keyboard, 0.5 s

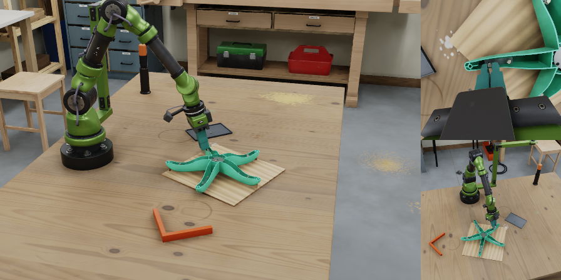R -26 762 1537, 22 97 6, 29 0 -96, 6. Camera 809, 0 44 90, 100 1 0

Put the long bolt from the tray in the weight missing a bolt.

> d1 r1 w4 x6
